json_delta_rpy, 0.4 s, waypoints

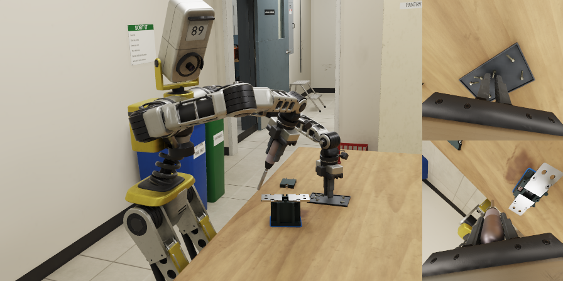R 335 108 225, -41 11 -91, 75 -52 -40, 35. L 489 308 24, 0 0 -100, 71 -71 0, 12. Base. Camera 789 -1313 667, -42 87 -25, 90 42 -6

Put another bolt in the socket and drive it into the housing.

{"right": {"position": {"x": 0.2, "y": 0.0, "z": 0.9}, "grip": 0.20}, "left": {"position": {"x": 0.6, "y": -0.7, "z": -9.1}, "rotation": {"roll": 0.5, "pitch": -0.1, "yaw": 0.5}, "grip": 0.00}}
